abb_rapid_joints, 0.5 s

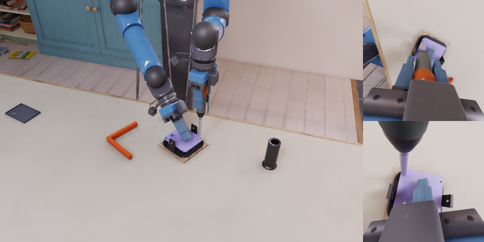R joints -45 18 50 24 -26 -62, 468 221 52, 36 61 -71, 93 -14 35, 0. L joints 7 3 108 0 -110 72, 441 261 187, 0 0 -100, 98 -19 0, 37. Torso joints 791. Base. Camera 1295 471 807, -74 -24 -62, -31 95 0
T_ROB_R: MoveAbsJ [-44.5,18.2,50.1,23.7,-26.0,-61.6], vmax, fine, tool0;
T_ROB_R: g_MoveTo 0.0;
T_ROB_L: MoveAbsJ [7.2,2.5,108.0,0.2,-110.3,71.6], vmax, fine, tool0;
T_ROB_L: g_MoveTo 36.7;
Set_torso [790.8];
Set_base [0.0,0.0,0.0];

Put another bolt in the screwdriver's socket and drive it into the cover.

T_ROB_R: MoveAbsJ [-44.6,18.5,49.5,23.8,-25.7,-61.7], vmax, fine, tool0;
T_ROB_R: g_MoveTo 1.8;
T_ROB_L: MoveAbsJ [7.4,2.6,107.4,0.2,-110.1,71.4], vmax, fine, tool0;
T_ROB_L: g_MoveTo 26.9;
